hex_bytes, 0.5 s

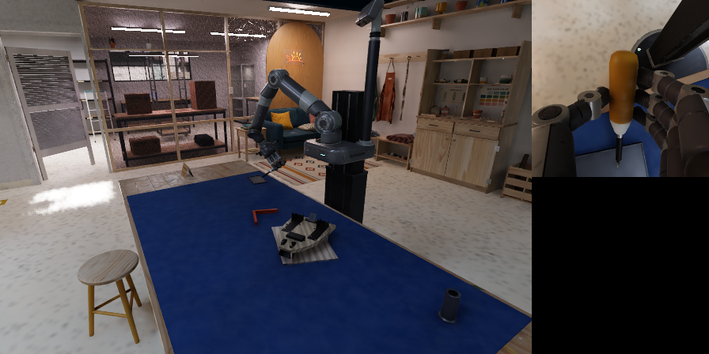R 73 582 1924, 55 83 7, 16 -2 -99, 28, tips 0 -24 174, 30 27 178, 0 27 178, -30 28 178. Base. Camera 690, -1 33 94, 100 2 0

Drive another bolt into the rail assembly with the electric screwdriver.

7D18058547EF7FF815E91800800800800800800800800800800800800800800800
